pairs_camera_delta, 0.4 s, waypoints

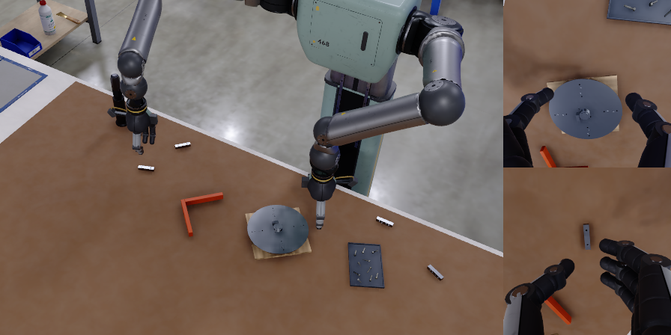R -342 -72 1922, -2 68 73, 15 -72 68, 30, tips 0 -24 145, 23 23 146, 0 23 146, -23 23 146. L 190 113 1736, 2 63 78, -5 78 -62, 86, tips 0 56 145, 23 -102 129, 0 -48 147, -23 -102 129. Base. Camera 1477, 2 -68 -73

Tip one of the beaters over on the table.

R: position x=+0 y=+0 z=+0 grip=+1 thumb thumb_x=+0 thumb_y=+0 thumb_z=+0 index index_x=+0 index_y=+0 index_z=+0 middle middle_x=+0 middle_y=+0 middle_z=+0 ring ring_x=+0 ring_y=+0 ring_z=+0 | L: position x=+82 y=+2 z=+24 rotation rx=-1.6 ry=+6.3 rz=+8.6 grip=-29 thumb thumb_x=+0 thumb_y=-13 thumb_z=-1 index index_x=+0 index_y=+0 index_z=+0 middle middle_x=+0 middle_y=+19 middle_z=+0 ring ring_x=+0 ring_y=+0 ring_z=+0 | base forward=+0 left=+0 turn_left=+0.0
